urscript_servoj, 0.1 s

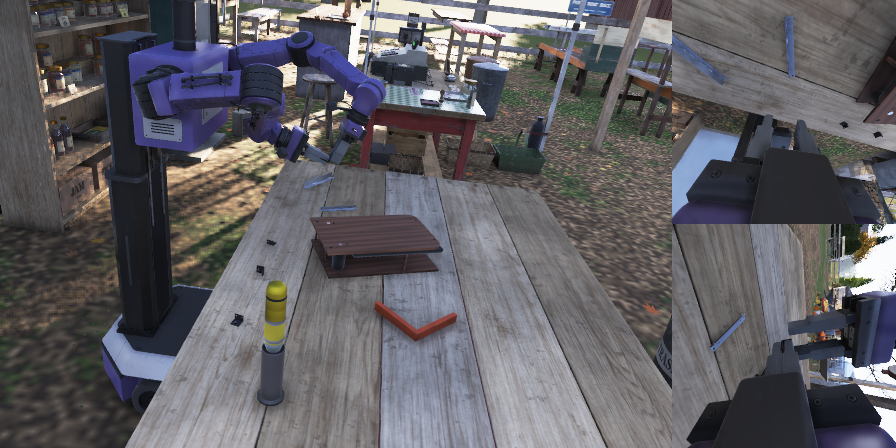R joints 107 19 57 130 -130 -101 63, 472 -2 170, 90 17 -40, 40 7 92, 4. L joints 109 6 60 64 106 106 -158, 506 6 179, -38 -7 -92, 17 -98 1, 32. Torso joints 707. Base. Camera 598 -1463 685, -4 89 -45, 99 10 10
servoj([1.8689, 0.3295, 0.9926, 2.2745, -2.2609, -1.7677, 1.0990]) # right
rq_move(244) # right
servoj([1.8983, 0.1038, 1.0521, 1.1129, 1.8470, 1.8492, -2.7520]) # left
rq_move(167) # left
set_torso([0.707])
set_base([0.000, 0.000, 0.0000])

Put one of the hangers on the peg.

servoj([1.8688, 0.3396, 0.9999, 2.2770, -2.2380, -1.7724, 1.1078]) # right
rq_move(241) # right
servoj([1.9372, 0.0939, 1.0523, 1.0695, 1.8370, 1.8975, -2.7822]) # left
